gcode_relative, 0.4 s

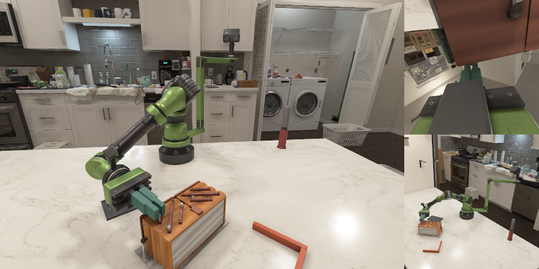R 354 -398 136, 99 3 -15, -2 100 3, 6. Camera 634 -599 417, -59 74 -33, 78 62 0

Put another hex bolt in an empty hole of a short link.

G91 G1 X-0.9 Y-1.0 Z0.0 A0.0 B0.0 C0.0 S0.0
